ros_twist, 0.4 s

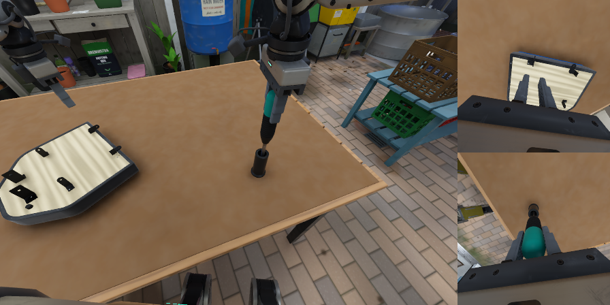R 450 -70 241, 0 0 -100, 97 24 0, 35. L 534 510 186, 0 -1 -100, -59 -81 1, 20. Base. Head 4 50. Camera 117 5 488, 64 4 -77, 7 -100 0

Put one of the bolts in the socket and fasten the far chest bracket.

right_twist: {linear: {x: -0.001, y: -0.001, z: 0.183}, angular: {x: 0.00, y: 0.00, z: 0.00}}
right_gripper: {position: 0.025}
left_twist: {linear: {x: 0.001, y: -0.001, z: 0.010}, angular: {x: 0.00, y: 0.00, z: 0.00}}
left_gripper: {position: 0.020}
cmd_vel: {linear: {x: 0.000, y: 0.000}, angular: {z: 0.000}}
head: {pan: 0.00, tilt: 0.00}
